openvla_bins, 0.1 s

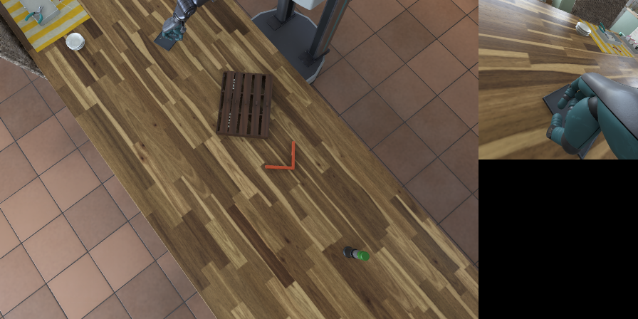R -313 -583 1538, 11 35 93, -99 -7 14, 0, tips 18 35 104, 19 60 104, 6 36 87, -8 31 78, -18 32 70. Base. Camera 1434, -2 -21 -98

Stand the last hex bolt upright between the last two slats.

120 123 131 128 132 148 0 128 128 128 128 128 128 128 128 128 128 128 128 128 128 128 128 128 128
